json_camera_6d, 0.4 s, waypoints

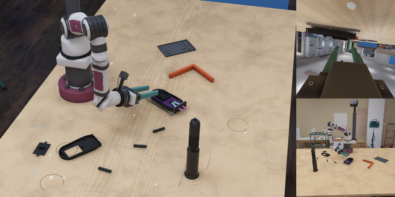R 10 -30 1857, 69 -16 71, -70 -39 59, 37. Camera 1160, -1 -80 -60
{"arm": {"position": [0.010, -0.030, 1.857], "rotation": [-0.187, 0.906, 0.380, -0.703, -0.394, 0.593], "gripper": 0.037}}

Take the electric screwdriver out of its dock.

{"arm": {"position": [0.055, -0.053, 1.764], "rotation": [-0.103, 0.994, 0.018, -0.836, -0.097, 0.540], "gripper": 0.048}}
